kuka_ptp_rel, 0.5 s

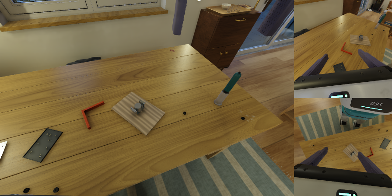R joints 132 25 -82 86 -50 115 -107, 357 -107 1289, 0 0 -100, 0 100 0, 128. L joints 46 122 -72 100 -12 53 -76, 356 513 1051, 62 -48 -63, -45 -87 21, 128. Torso joints 392. Base. Camera 148 3 1357, 65 2 -76, 4 -100 0

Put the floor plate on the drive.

R: PTP_REL {A1 0.12, A2 -0.16, A3 0.03, A4 -0.46, A5 0.03, A6 0.25, A7 -0.17}
L: PTP_REL {A1 8.20, A2 -5.00, A3 -5.62, A4 -9.78, A5 -25.45, A6 8.57, A7 24.42}
SET_torso({t1 -1.9})
